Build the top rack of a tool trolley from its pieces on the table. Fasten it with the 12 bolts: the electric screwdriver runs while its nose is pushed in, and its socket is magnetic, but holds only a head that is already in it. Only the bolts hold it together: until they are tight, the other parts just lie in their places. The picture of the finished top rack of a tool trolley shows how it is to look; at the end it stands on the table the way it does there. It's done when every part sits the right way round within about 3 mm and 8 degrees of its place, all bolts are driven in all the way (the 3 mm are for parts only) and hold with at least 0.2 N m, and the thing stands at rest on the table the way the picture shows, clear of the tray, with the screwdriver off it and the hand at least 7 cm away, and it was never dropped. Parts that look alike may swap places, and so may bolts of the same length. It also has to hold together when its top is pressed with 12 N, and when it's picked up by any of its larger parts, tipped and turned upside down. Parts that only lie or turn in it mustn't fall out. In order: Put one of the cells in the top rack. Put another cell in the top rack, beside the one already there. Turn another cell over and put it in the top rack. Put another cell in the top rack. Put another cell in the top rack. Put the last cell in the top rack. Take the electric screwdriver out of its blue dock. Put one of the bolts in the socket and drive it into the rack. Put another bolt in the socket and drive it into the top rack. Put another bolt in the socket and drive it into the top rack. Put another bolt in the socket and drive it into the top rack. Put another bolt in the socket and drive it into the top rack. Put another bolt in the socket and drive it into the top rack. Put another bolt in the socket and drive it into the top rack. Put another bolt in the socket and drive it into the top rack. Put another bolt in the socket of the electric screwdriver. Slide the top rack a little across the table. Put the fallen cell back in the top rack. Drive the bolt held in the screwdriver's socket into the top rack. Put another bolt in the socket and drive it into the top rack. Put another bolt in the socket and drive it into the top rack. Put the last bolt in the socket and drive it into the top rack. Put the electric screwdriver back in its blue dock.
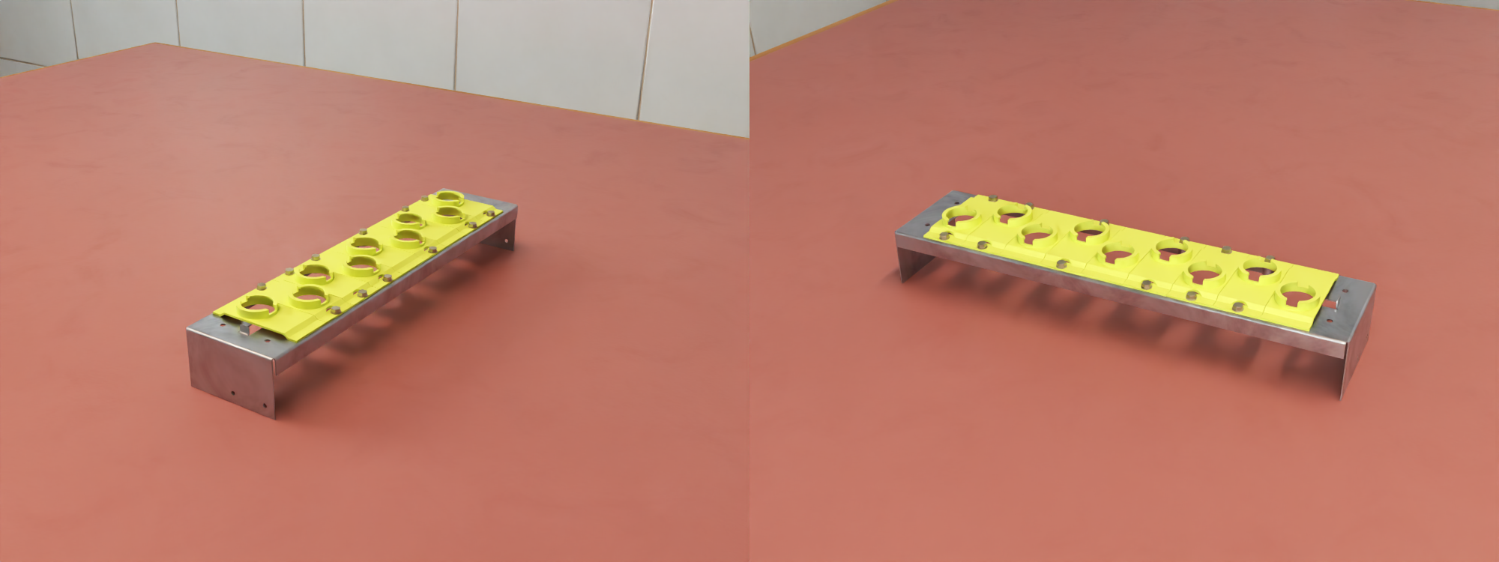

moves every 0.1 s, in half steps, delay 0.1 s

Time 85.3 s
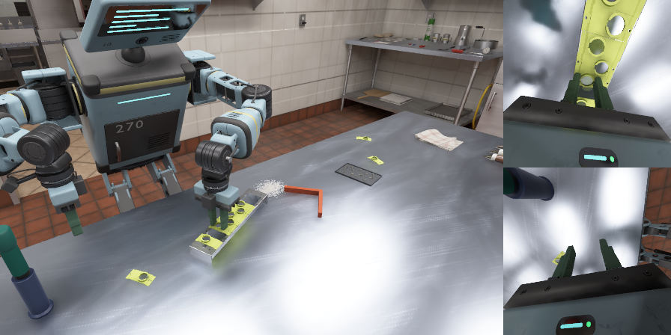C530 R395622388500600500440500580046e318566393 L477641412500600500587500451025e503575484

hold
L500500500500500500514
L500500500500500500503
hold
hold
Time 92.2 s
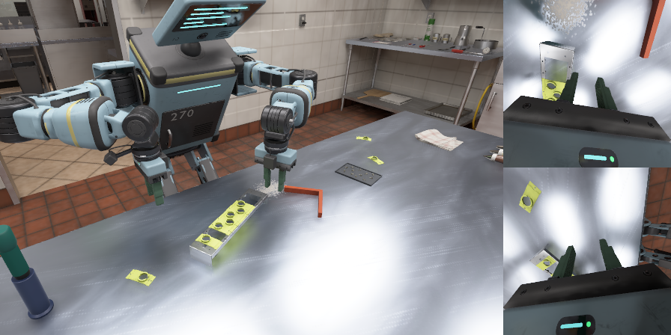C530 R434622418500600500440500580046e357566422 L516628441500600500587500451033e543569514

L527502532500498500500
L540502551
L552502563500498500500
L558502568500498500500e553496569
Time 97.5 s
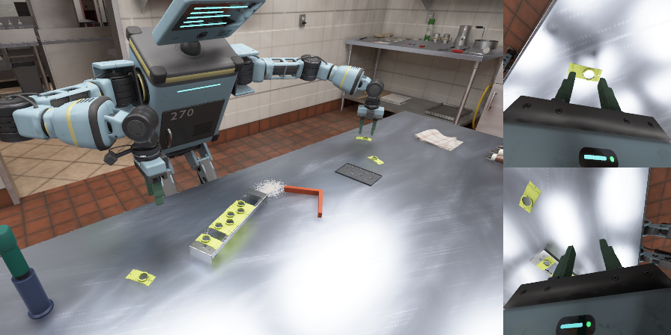C530 R434622418500600500440500580046e357566422 L635645585500600500594500467042e564573610

L504512498
L504518498
L503522499
L501520498
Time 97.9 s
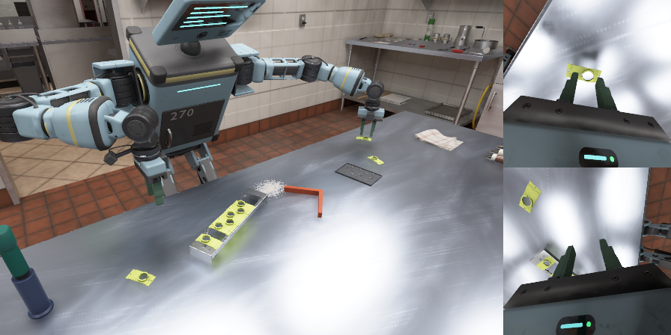C530 R434622418500600500440500580046e357566422 L635647585500600500594500467033e564574609

L501516498
L500512500
L500506500
hold
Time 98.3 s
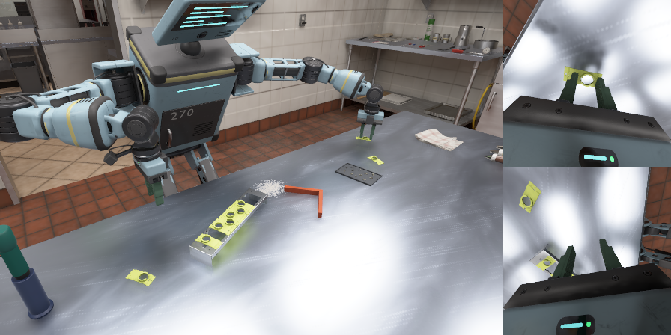C530 R434622418500600500440500580046e357566422 L635651585500600500595500467033e565575607

L501502498500500500487
hold
hold
L500502500
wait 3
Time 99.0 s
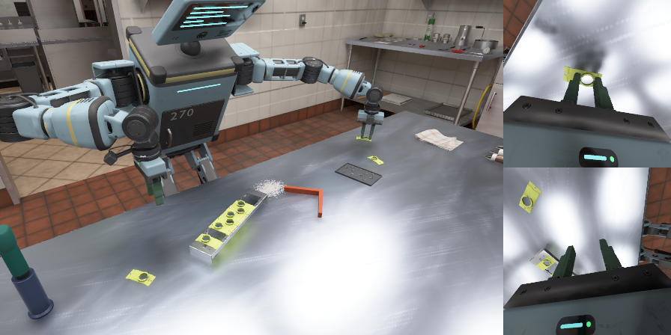C530 R434622418500600500440500580046e357566422 L636651585500600500595500467025e565575607

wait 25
R501502496500498500500 L500500500
R500504486500494500500 L500492500
R500508471500488500496 L498478499
R499516447500478500500 L494462494
R499522425500470500500 L486454486
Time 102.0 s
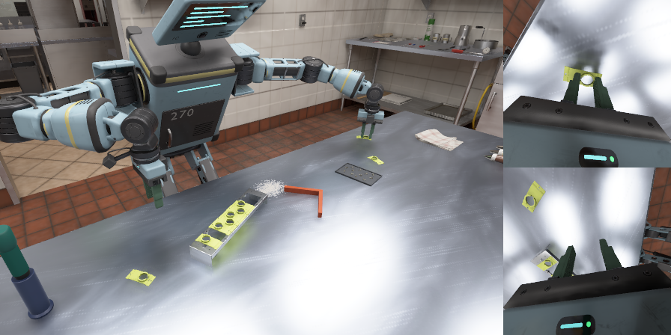C530 R434623414500600500436500577045e357566422 L635649584500600500594500467025e565575608

R499526411500464500500 L471458471
R499526403498462499500 L457470457500502500500
R501526402498460499500 L447482443
R500530406498462499500 L440490436499502502500
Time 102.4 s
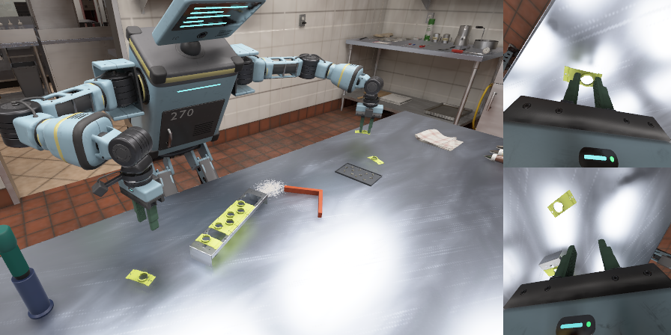C530 R434628396500600501418500558042e361569421 L629640578501600501594500467025e562572614

R500540421498468499500 L433494431499504502500
R500546442497476501500 L431494427
R499550466499486502500 L430494425501502503500
R500548486500494500500 L428494423501502503500
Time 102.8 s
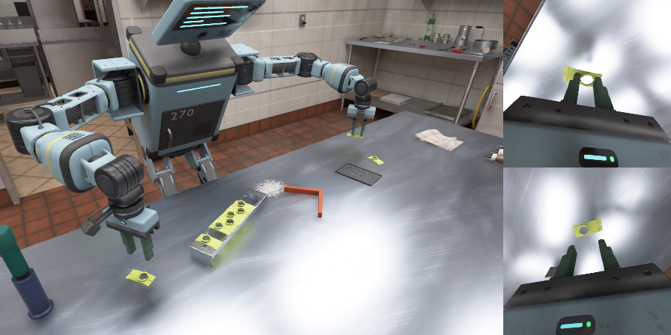C530 R434636378501600500407500536042e369572419 L615638563501600500594499465025e560571617

R501538496 L428494423500504500500
R501522498 L428494423
R499510502 L427494425499502502500e514496471
L428496423499504502500
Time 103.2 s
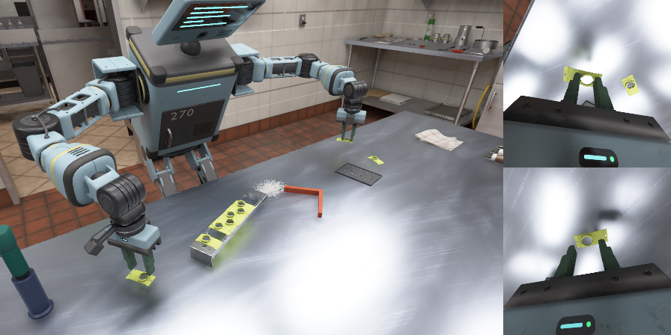C530 R434645376501600501406500534042e371576418 L599637547501600501593500463025e562572613

L430496425
L427496425e519498453
L428492423500502500500
L430492425500504500500
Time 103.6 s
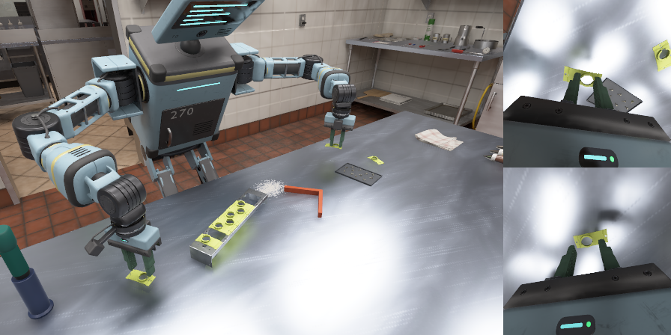C530 R434645377501600501406500534042e371575419 L583636530500600501592500461025e566571604

L432496428e518496437
L436496431499502502500
L432494428499504502500
R501498498 L429494426
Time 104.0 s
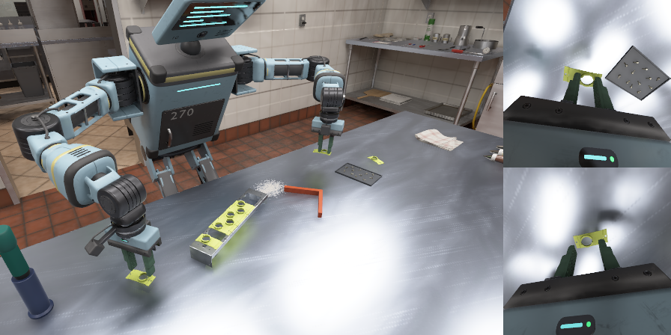C530 R434645377500600501406500534042e371576419 L568634514500600500591500460025e570571590

L430494425500502500500e507494413
Re499496497 L431494423500502500500
L430492425500504500500
R501494498498500499500 L430490425
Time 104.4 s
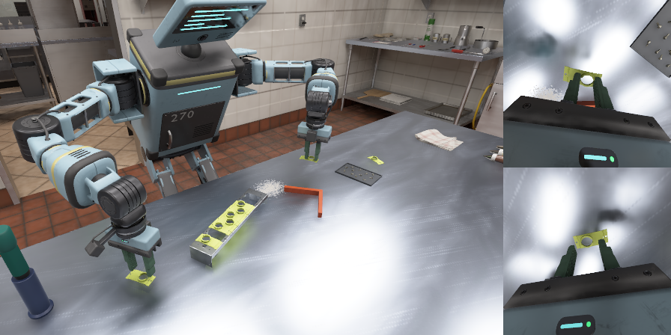C530 R434645377500600501406500534042e371576418 L552634498500600501591500458025e571570572

R499504502 L429496426500502500500
L427496425
L426494427499504502500e471496411
L428494428
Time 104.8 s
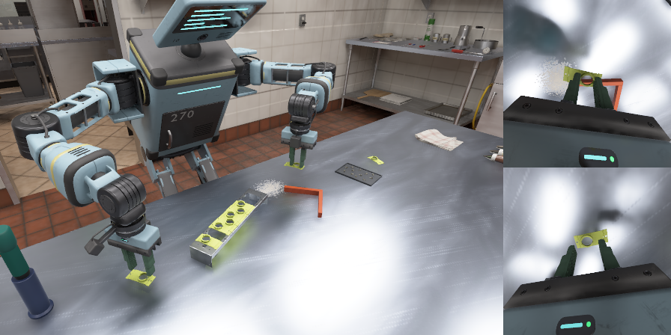C530 R434645377501600500406501534042e370575418 L536632481500600501590500456025e567570551

L430494425498502499500
L430496425500502500500
L428492423500504500500e447496417
L430494425
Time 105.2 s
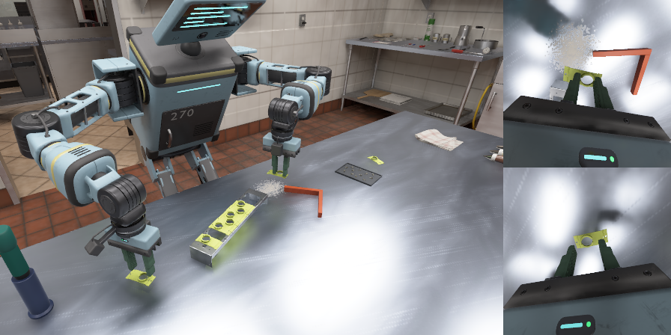C530 R434645377501600500406501534042e371575418 L521630464500600501589500454025e558570531

L435494428498502499500
L439498433497502501500
L445508442e443502445
L455516453500502500500
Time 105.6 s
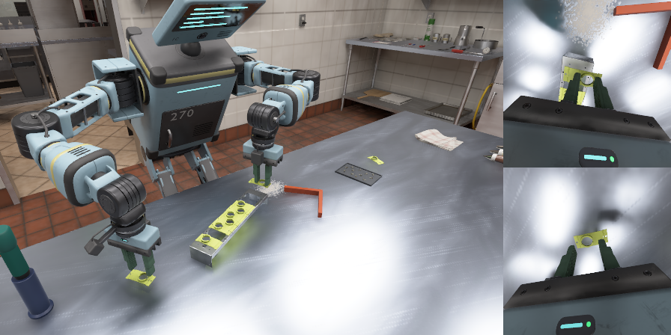C530 R434645377501600500406501534042e371575418 L506629449500600501588500452025e544570515

L470526470
L484534484
L494528494
L498518499
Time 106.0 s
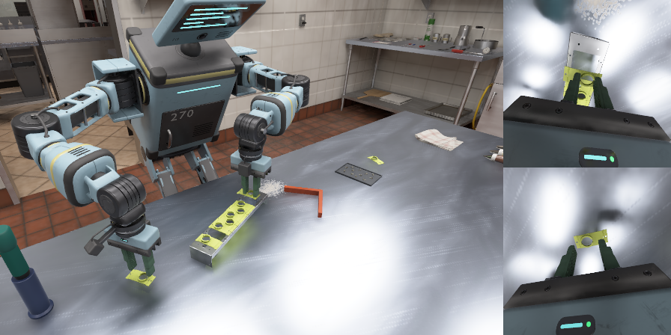C530 R434645377501600500406501534042e371575418 L498635441500600501587500452025e536573508

hold
hold
hold
L500500500
hold
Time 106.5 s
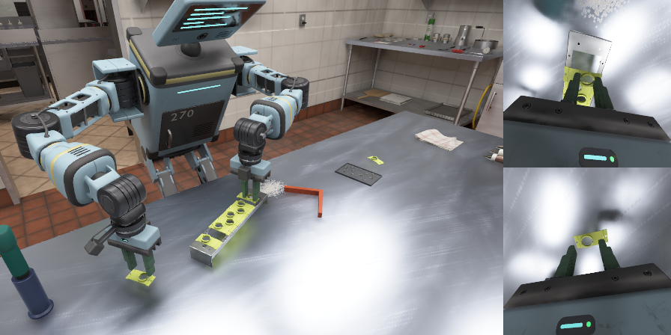C530 R434645377501600500406501534042e371575418 L498637441500600501587500451025e536574508

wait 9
L502502501500500500508
L502508501
L502512501
L502510501
L500508500
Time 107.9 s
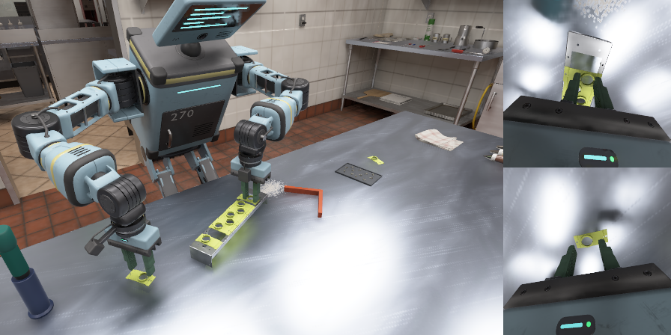C530 R434645377501600500406501534042e371575418 L498639441500600501587500451025e536575508

L499508502
L499508502
L500504500
L501502498500498500508
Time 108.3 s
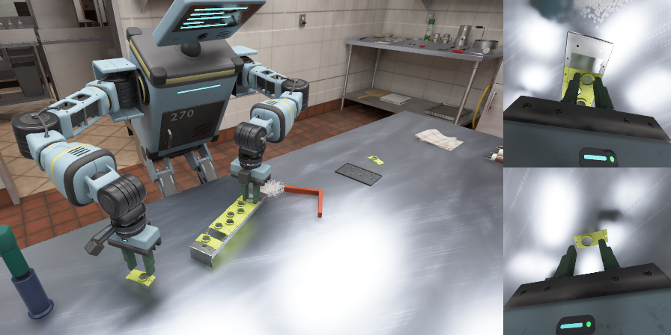C530 R434645377501600500406501534042e371575418 L498641442500600501587500451025e536576508

L499500497
L497500498
L497500498
hold
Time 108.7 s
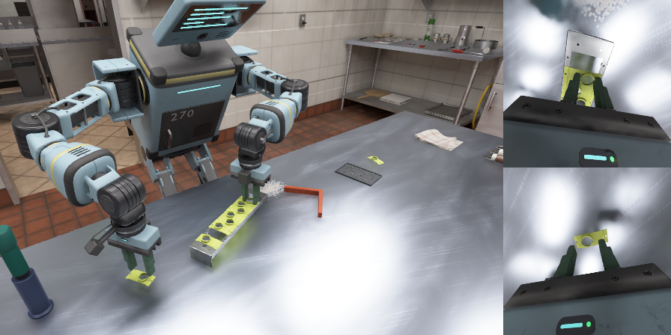C530 R434645377501600500406501534042e371575418 L498641441500600501588500452026e535576508

L499502497
hold
hold
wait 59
L499502497500502500504
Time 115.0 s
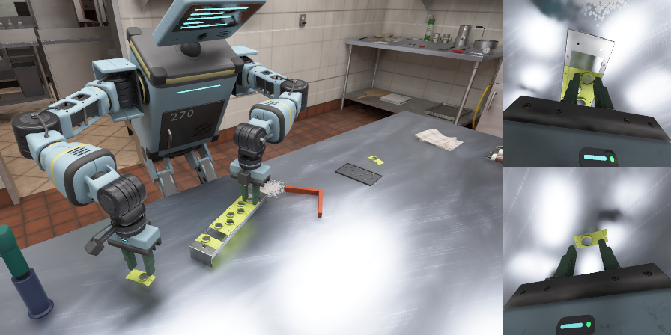C530 R434645377501600500406501534042e371575418 L498641441500600501588500452026e535576507

L499500497
hold
hold
L500500500497500501514
L500500500497498501503
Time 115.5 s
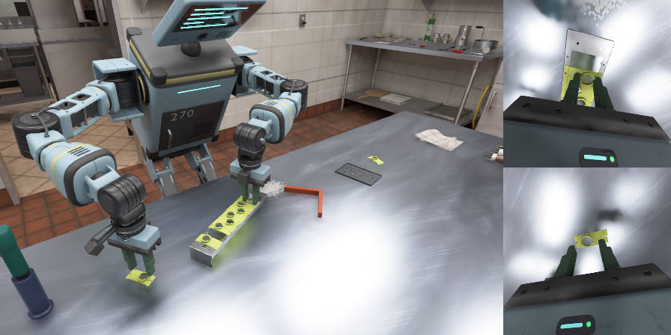C530 R434645377501600500406501534042e371575418 L498641441500600501587500451025e535576507

R500504500500500500491
R498510499 L500498500
R498518499 L500494500500502500505
R501520498 L500488500
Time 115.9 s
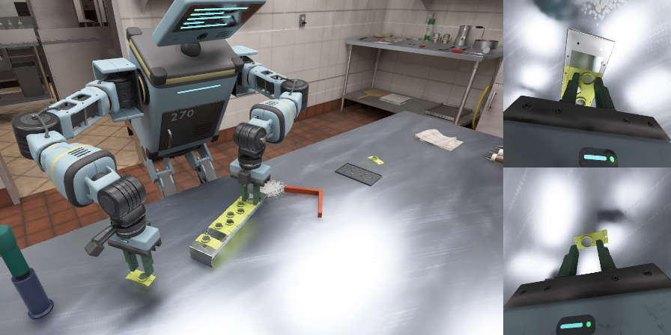C530 R434646376501600500406501534033e371575418 L498641441500600500588500452028e535576508

R501520498 L500480500
R500516500 L501470503
R500512500 L508462510e512474508
R500508500 L521460523
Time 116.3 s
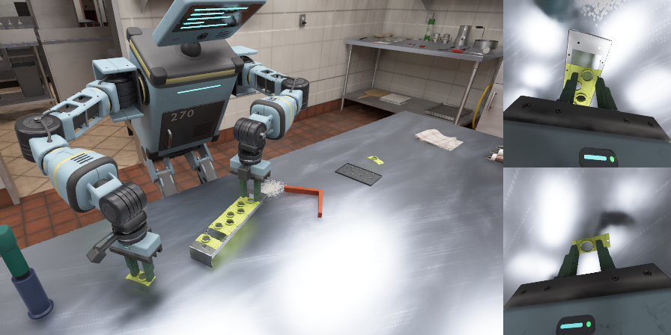C530 R434650376501600500406501534033e371577418 L498636441500600500587500452033e536574508

R500504500500500500487 L536466543
L550476562
L558484572e565486565
L563490578
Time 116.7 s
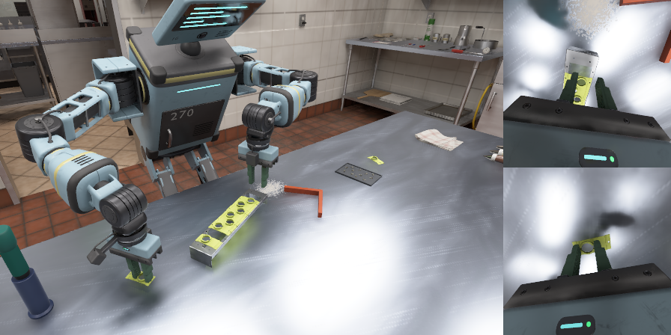C530 R434651376501600500406501534026e372577418 L506629450500600500587500452033e545570516

L568490582
L570492585
L570490585e552490592
L569492584
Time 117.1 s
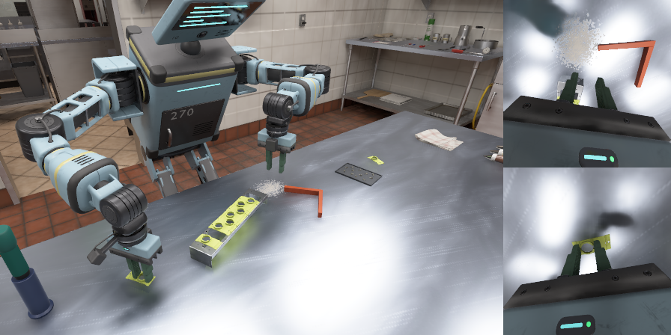C530 R434651376501600500406501534025e372577418 L520626468500600499587500452033e560568534

L568490582
L567492580
L565492579
L565492579e516494595
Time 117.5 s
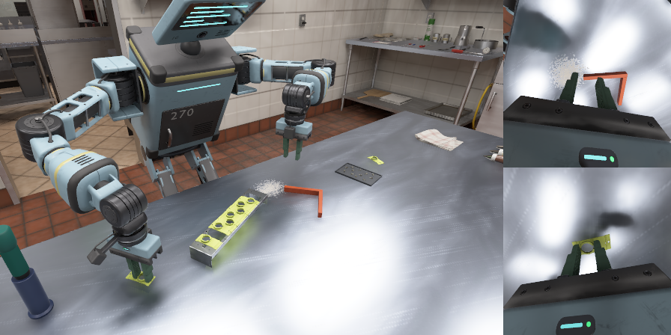C530 R434651376501600500406501534025e372577418 L536624486500600499587500452033e569567556

L563492575
L555492568
L545492554
L532496538
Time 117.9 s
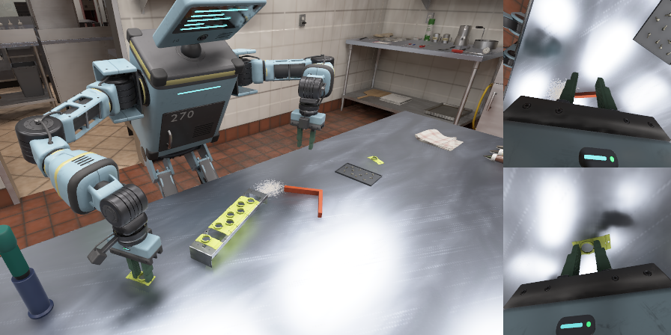C530 R434651376501600500406500534025e371578418 L549622502500600499587500452033e571567577

L519498522
hold
hold
hold
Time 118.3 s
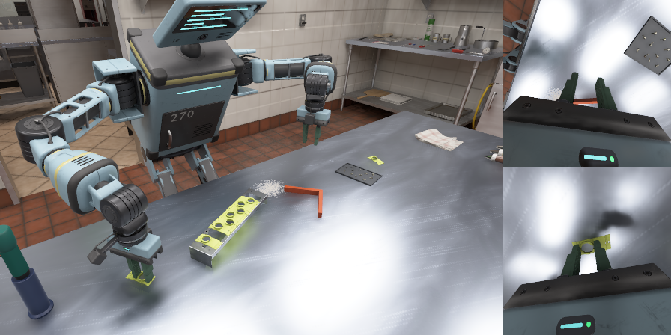C530 R434651376501600500406500534025e371578418 L554622508500600500587500451033e571568584

L501500498
hold
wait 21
R500500500 L502500501
R500492500 L512502503500502500500
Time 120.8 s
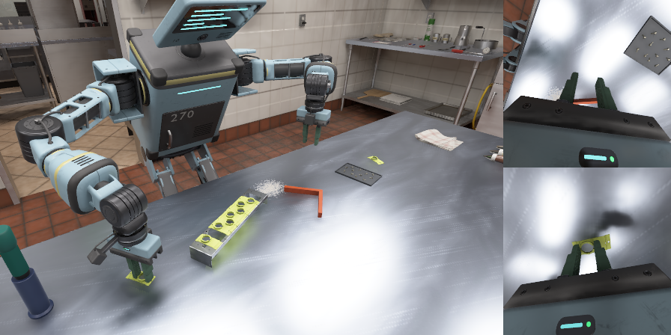C530 R434651376501600500406500534025e371578418 L554622508500600500587500452033e571568583

R500482500 L526504508500506500509
R501466498 L545508518500512500500e496498524
R502450501 L566512527500518500500
R502436501 L583516531500522500500
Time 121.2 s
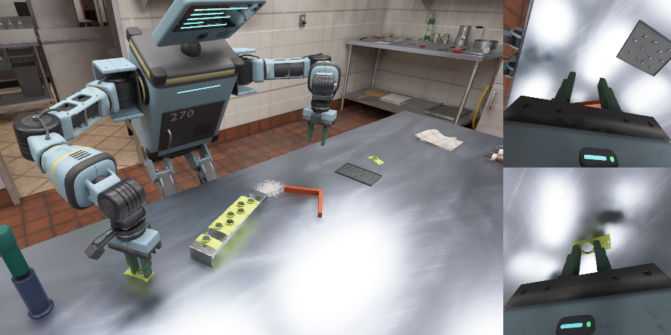C530 R434645376501600500406501534025e371576418 L562623511500600500584500446042e570568586

R499432502 L593518533500524500500
R508432503 L596514533501524498500
R519446511499502502500 L598514534501524498500
R539464524499504502500 L598514534500524500500
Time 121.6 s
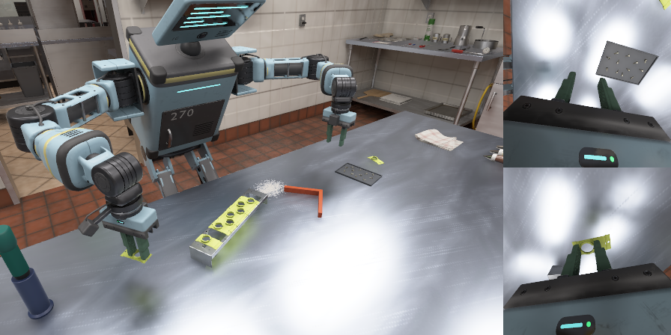C530 R435631377501600500406501534025e370570418 L582627518500600501573500431042e569569593

R556476535499506502500 L598516534498526499500e499498504
R568490543499508502500 L602516534498526499500
R576500548497508501500 L605514537501526498500
R582504550496508502500 L602518534501526498500
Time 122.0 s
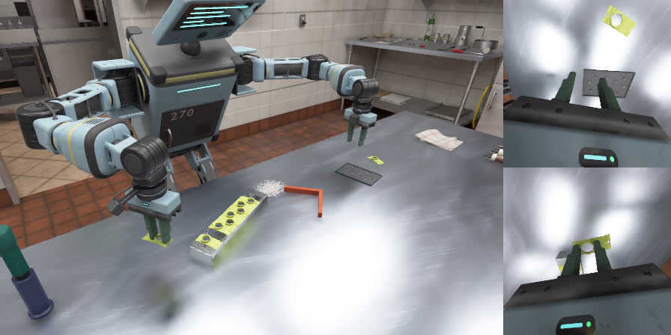C530 R448627385499600499408500539025e377568417 L604630526499600500558500419042e569570594

R587504551496508502500 L594518532499524497500
R584506551497508501500 L579526526499520497500
R578508549497508501500 L560536518501516498500
R566514542497508501500e560500507 L537546510500510500500
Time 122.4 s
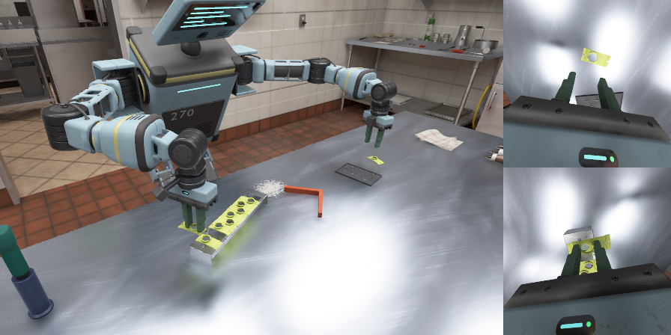C530 R467628396498600496410500545025e391569417 L623635532500600500544500410042e570572588

R554524534497506501500 L518548505498506499500
R536530522498504499500 L506538502
R518534512 L501524498501500498500
R507528504 L499510497
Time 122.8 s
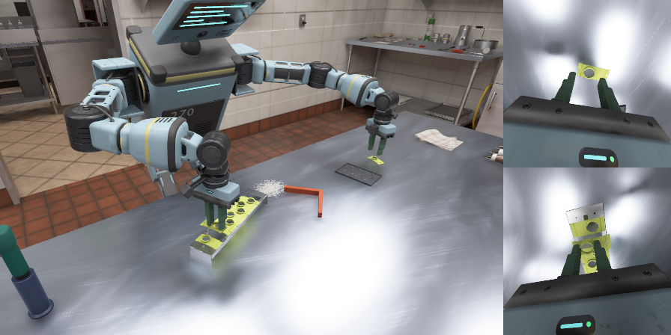C530 R477633403497600495412500548025e402570418 L627644534500600500540500409042e570576584

R502520501
R500510500
hold
hold
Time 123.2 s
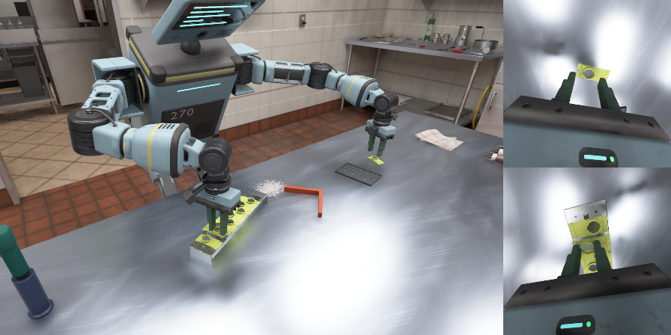C530 R477637403498600495412500548025e403572418 L627645533500600500541500409042e570576583

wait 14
R500502500500500500508
R500506500
R499512502500502500500
R499512502
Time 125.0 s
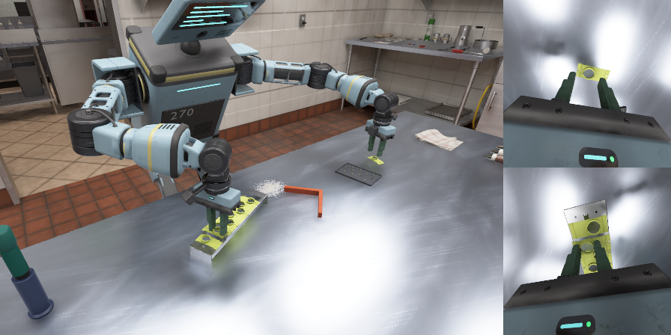C530 R477637403498600495412500548026e403573418 L627645533500600500541500409042e570576584

R498508499
R499506497
R499506497
hold
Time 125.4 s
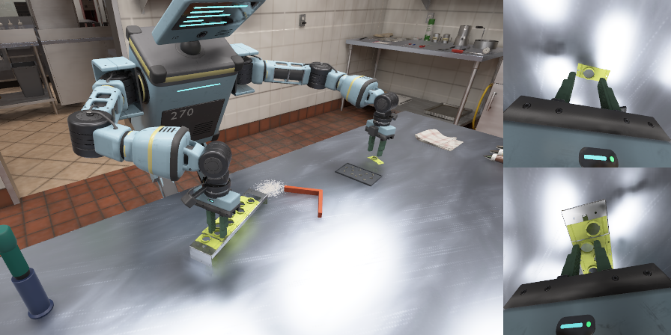C530 R477640403497600495413500549026e403574418 L627645533500600500541500409042e570576584

R500504500
R502502501
hold
R501500503
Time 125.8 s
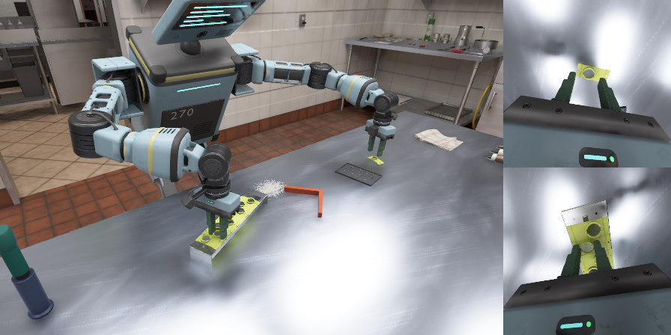C530 R477640403497600495413500549026e403574418 L627645533500600500541500409042e570576584

R502500504
R501500503501500498500
R502502501504500498500
R502502501506500499500
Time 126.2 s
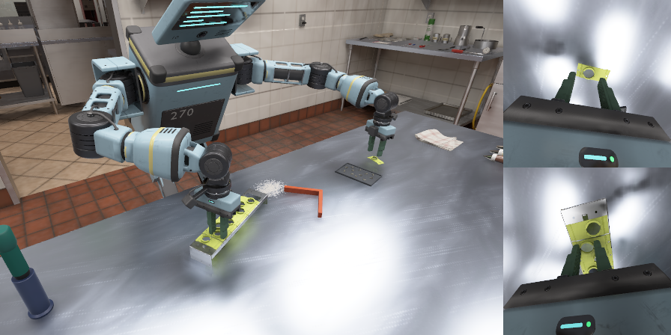C530 R477640403498600495413501549026e403574418 L627645533500600500541500409042e570576584

R502502501506500499500
R501504503505500496500
R501504503505500496500
hold
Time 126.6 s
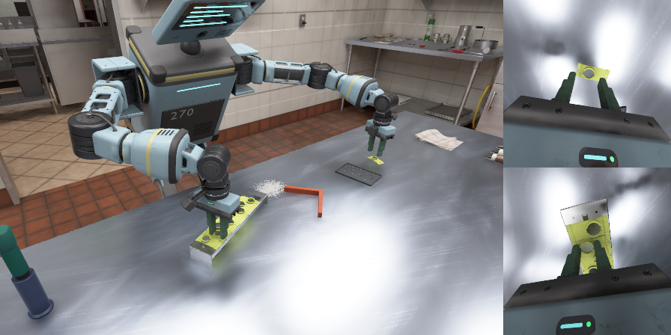C530 R477640403500600499413500549026e403575418 L627645533500600500541500409042e570576583

hold
hold
hold
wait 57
R501502503501500498504
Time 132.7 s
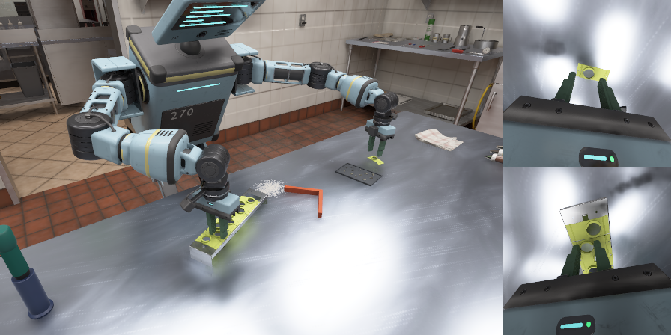C530 R477640403500600500413500549026e402575418 L627645533500600500541500409042e570576584

hold
R499500502
hold
R500500500500500500515
